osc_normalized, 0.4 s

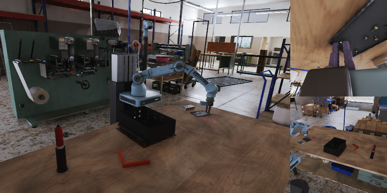R 699 208 29, 0 0 -100, -79 -61 1, 10. Base. Camera 1346 -1223 559, -67 69 -28, 71 71 4

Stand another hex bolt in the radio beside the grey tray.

[-0.003, 0.004, -0.059, 0.003, -0.003, 0.013, 0.72, 0.000, 0.000, 0.000]
